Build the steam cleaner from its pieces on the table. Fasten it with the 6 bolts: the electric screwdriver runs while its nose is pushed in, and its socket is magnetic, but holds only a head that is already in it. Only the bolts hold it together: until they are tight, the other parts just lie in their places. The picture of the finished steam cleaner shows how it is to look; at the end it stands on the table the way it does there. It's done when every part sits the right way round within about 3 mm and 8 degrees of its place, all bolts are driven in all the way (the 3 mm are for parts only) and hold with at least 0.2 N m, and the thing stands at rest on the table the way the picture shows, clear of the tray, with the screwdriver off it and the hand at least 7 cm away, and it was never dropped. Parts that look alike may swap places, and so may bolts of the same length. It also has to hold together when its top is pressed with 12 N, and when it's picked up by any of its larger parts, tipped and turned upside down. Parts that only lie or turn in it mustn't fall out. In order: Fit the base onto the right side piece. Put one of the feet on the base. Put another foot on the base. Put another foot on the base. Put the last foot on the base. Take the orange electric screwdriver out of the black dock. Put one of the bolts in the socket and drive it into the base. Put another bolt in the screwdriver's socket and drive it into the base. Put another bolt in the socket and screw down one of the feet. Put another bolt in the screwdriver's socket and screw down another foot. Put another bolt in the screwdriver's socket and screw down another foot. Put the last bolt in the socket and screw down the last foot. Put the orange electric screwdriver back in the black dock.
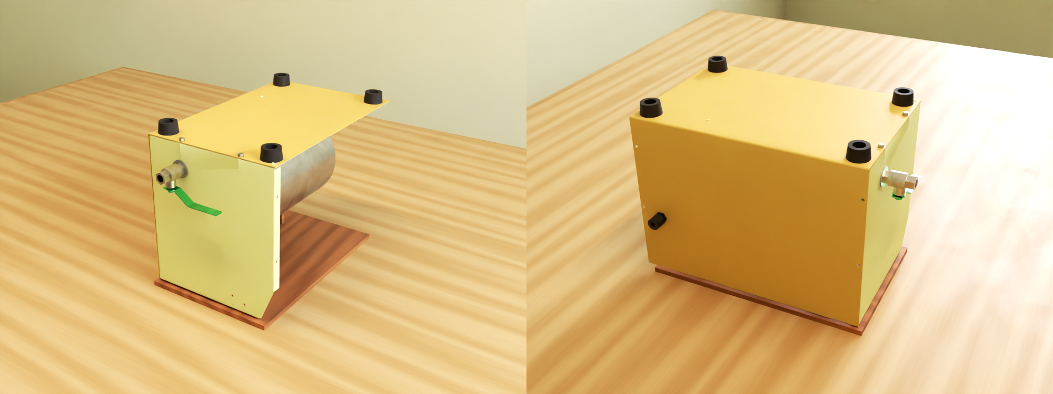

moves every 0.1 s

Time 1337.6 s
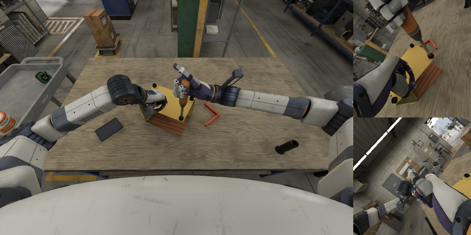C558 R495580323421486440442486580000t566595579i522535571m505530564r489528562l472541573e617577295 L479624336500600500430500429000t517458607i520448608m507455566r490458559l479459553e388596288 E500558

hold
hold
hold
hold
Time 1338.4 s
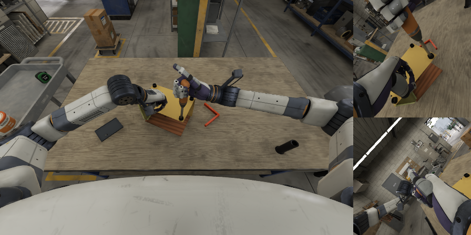C558 R495580323421486440442486580000t566595579i522535571m505530564r489528562l472541573e617577295 L479624336500600500430500429000t517458607i520448608m507455566r490458559l479459553e388596288 E500558

hold
hold
hold
R501504501
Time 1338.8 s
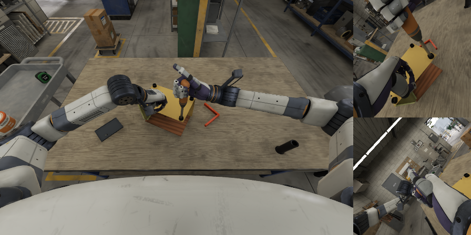C558 R495580323421486440442486580000t566595579i522535571m505530564r489528562l472541573e617577295 L479624336500600500430500429000t517458607i520448608m507455566r490458559l479459553e388596288 E500558

hold
hold
hold
hold
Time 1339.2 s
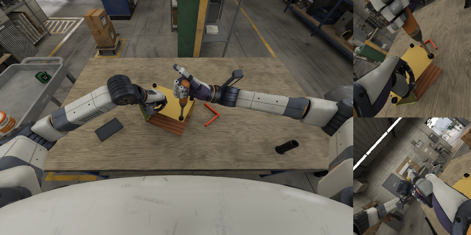C558 R495581323421486440442486580000t566595579i522535571m505530564r489528562l472541573e617577295 L479624336500600500430500429000t517458607i520448608m507455566r490458559l479459553e388596288 E500558

hold
R500504501
hold
hold
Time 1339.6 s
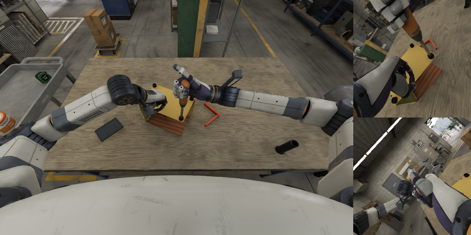C558 R495581323421486440442485580000t566595579i522535571m505530564r489528562l472541573e617577295 L479624336500600500430500429000t517458607i520448608m507455566r490458559l479459553e388596288 E500558

hold
hold
hold
R500504501
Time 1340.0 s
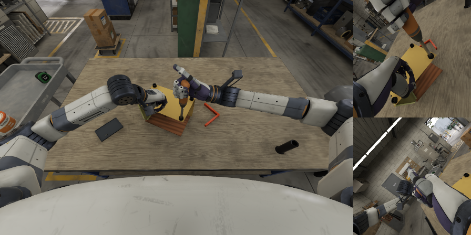C558 R495581323421486440442486580000t566595579i522535571m505530564r489528562l472541573e617577295 L479624336500600500430500429000t517458607i520448608m507455566r490458559l479459553e388596288 E500558

hold
hold
hold
hold
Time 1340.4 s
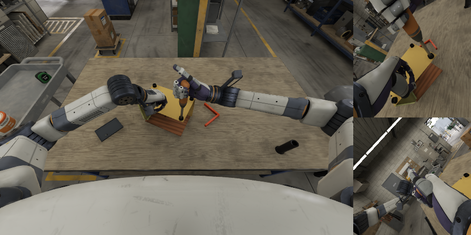C558 R495581323421486440442486580000t566595579i522535571m505530564r489528562l472541573e617577295 L479624336500600500430500429000t517458607i520448608m507455566r490458559l479459553e388596288 E500558

R501504501
hold
Ri500501495
Rm500504493
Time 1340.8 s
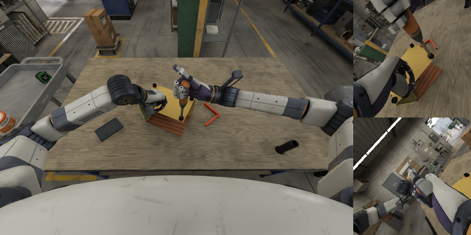C558 R495581323422486440441485580000t566595579i522535570m505530564r489528562l472541573e617577295 L479624336500600500430500429000t517458607i520448608m507455566r490458559l479459553e388596288 E500558

hold
hold
hold
Re499509497
hold
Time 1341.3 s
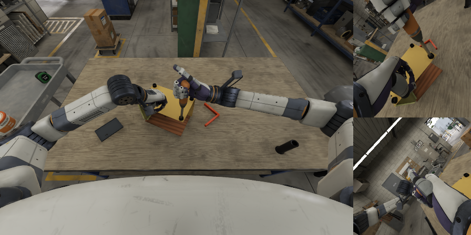C558 R495581323421486440442486580000t566595579i522534570m505530564r489528562l472541573e617578295 L479624336500600500430500429000t517458607i520448608m507455566r490458559l479459553e388596288 E500558

hold
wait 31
L499500501500499500500t501494496i500505497r500501500
R500502501 L493500500500496500500t502487492i502511493m500501501
R500501501 L486500499500492500500t502486491i502512492m500500499r500500499l500500499
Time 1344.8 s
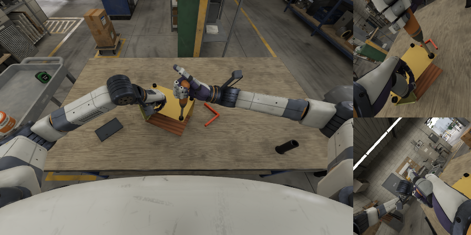C558 R495581323421486440442485580000t566595579i522534570m505530564r489528562l472541573e617579294 L479624336500600500430500428000t517458606i519448608m507455566r490458559l479459554e387596287 E500558

R500500501 L478500498500487500500t504480485i504518486m500500498r500499498l500499499
R500499501 L473501497500484500500t504480485
R500498501 L470502497500482500500t503486490i503513491m500500501r500501501l500500501
R500498500 L469503497501481500500t501497496i500502497m500500506r500502504l501502503
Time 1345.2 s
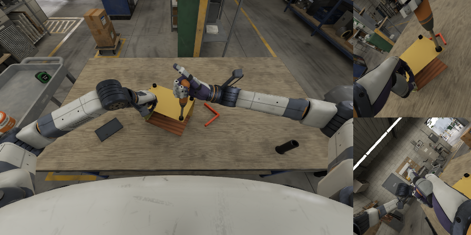C558 R495580323421486440442486580000t566595579i522534570m505530564r489528562l472541573e617578294 L469624335500600500447500415000t517457606i519448608m507456565r490458558l479459553e381595281 E500558

R500497500 L469504498501481501500t500505500i499495500m499501509r500502507l501502506
R500495500 L468505498501481501500t500506500i499494500l500501505
R500493500 L469507497500482500500i499495501r500500504
R500492499 L468508496500482500500l500500502
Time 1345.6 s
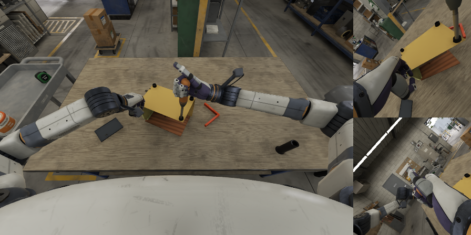C558 R495579323421485440442486580000t566595579i522534570m505530564r489528562l472541573e617578294 L456626334500600501471501404000t517462606i519443607m506457574r490460565l479461558e375593272 E500558

R499494499 L468510497500481500500
R499495500 L468512498501481501500t501502500i500499500
R500495500500500500500 L468514498501482501500
R501495500 L468516497500482501500t500502500i500498500
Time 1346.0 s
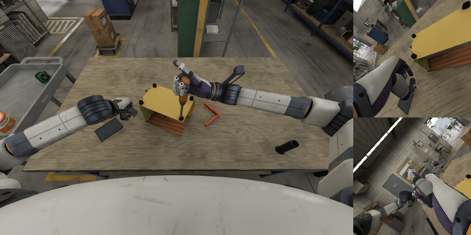C558 R495577323421485440442486580000t566595579i522534570m505530564r489528562l472541573e617577294 L443631333499600502496502400000t518464606i519442607m506457574r490460566l479461560e371591264 E500558

R500495499 L468516496500481500500
R500495499 L469516497501481500500e493493486
R500496500 L469517497501482501500t500501500
R501496500 L468519497500482501500i499499500
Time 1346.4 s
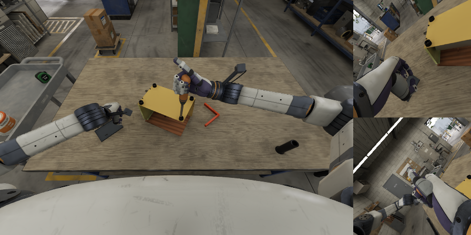C558 R495575323421484440442486580000t566595579i522534570m505530564r489528562l472541573e618576294 L431637332498600502522503402002t517465606i519441608m506457574r490460566l479461560e368588258 E500558

R501496500 L469521497500481500500
R501495499 L468522497501481500500i500499500
R500495499 L469525497501481500500
R499496499 L469526497501482501500
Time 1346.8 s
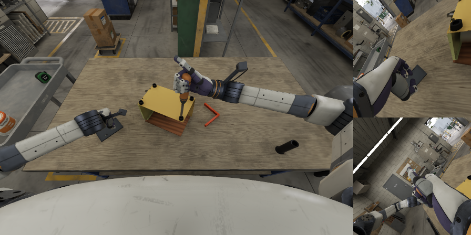C558 R496573323421484440442486580000t566595579i522534570m505530564r489528562l472541573e618575294 L418646330498600503546503411003t517466606i518440608m506457574r490460566l479461560e366587253 E500558

R499496500 L470528496500482501500
R500497500 L470529496500482500500
R500496500 L470531496500481500500
R500497500 L470532497501482501500e504509498
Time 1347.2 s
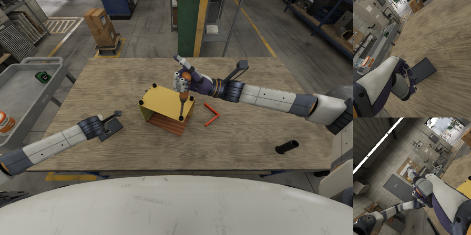C558 R495572323421484440442486580000t566595579i522534570m505530564r489528562l472541573e618575294 L406658329497600502567503426003t517466606i518440608m506457574r490460566l479461560e367590250 E500558

R499497500 L473531497501483501500
R499498500 L475529497501484500500
R499497500 L479525497500487500500
L482521498500489500500
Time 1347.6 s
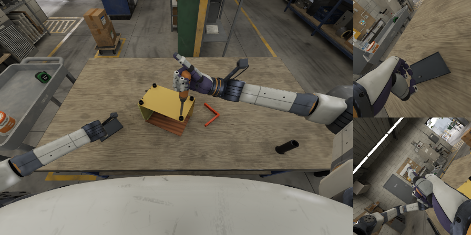C558 R495571323421484440442486580000t566595579i522534570m505530564r489528562l472541573e618575294 L396668328497600503580504441003t517466606i518440608m506457574r490460566l479461560e369594250 E500558

R500497499 L486516499500491500500
L490512499500494500500
L494506499500497501500
R500499500
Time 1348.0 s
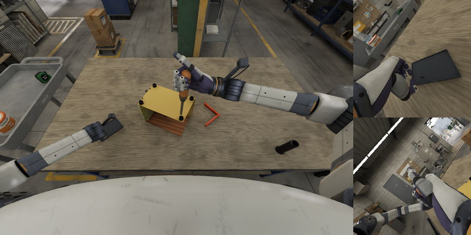C558 R495571323421484440442486580000t566595579i522534570m505530564r489528562l472541573e618574294 L391674328496600502586504450003t517466606i518440608m506457574r490460566l479461560e370597249 E500558

hold
L501500500
hold
hold
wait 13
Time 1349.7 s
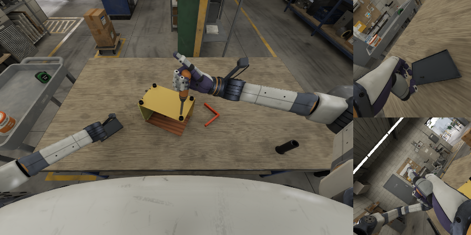C558 R495571323421484440442486580000t566595579i522534570m505530564r489528562l472541573e618574294 L391675328496600502586505450003t517466606i518440608m506457574r490460566l479461560e371597250 E500558

L500502501t500501500i500499500
L502509506500499500500
L504515510t500501500
L504518511500499500500t500501500
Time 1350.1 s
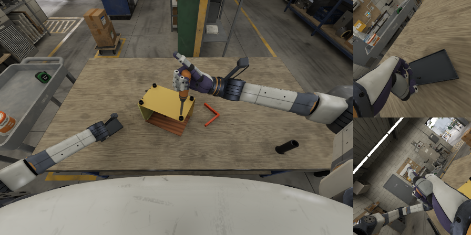C558 R495571323421484440442486580000t566595579i522534570m505530564r489528562l472541573e618574294 L392679330496600502587505451004t517467606i518439608m506457574r490460566l479461560e373600251 E500558

L503517508
L502515504
L501511501
hold
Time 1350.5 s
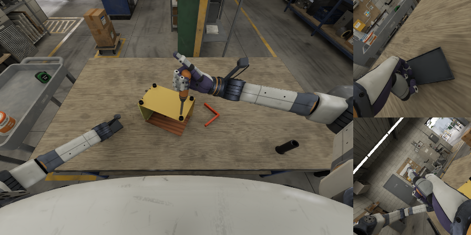C558 R495571323421484440442486580000t566595579i522534570m505530564r489528562l472541573e618574294 L393684332496600502587505451005t517468606i518439608m506457574r490460566l479461560e376604253 E500558

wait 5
Lt500501501
L498501501
L494502503
L491502504
